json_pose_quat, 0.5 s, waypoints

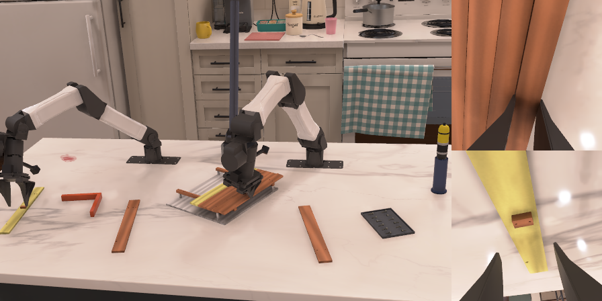R 503 -606 797, 50 6 -86, -13 99 0, 53. L 400 118 808, -10 -19 -98, 45 87 -22, 22. Camera 2036 417 1634, -90 -20 -38, -19 98 -6
{"right": {"position": [0.503, -0.606, 0.797], "rotation": [0.260, -0.062, 0.964, 0.015], "gripper": 0.053}, "left": {"position": [0.400, 0.118, 0.808], "rotation": [0.027, -0.235, -0.966, 0.105], "gripper": 0.022}}

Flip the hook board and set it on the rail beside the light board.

{"right": {"rotation": [0.259, -0.062, 0.964, 0.015], "gripper": 0.055}, "left": {"gripper": 0.037}}
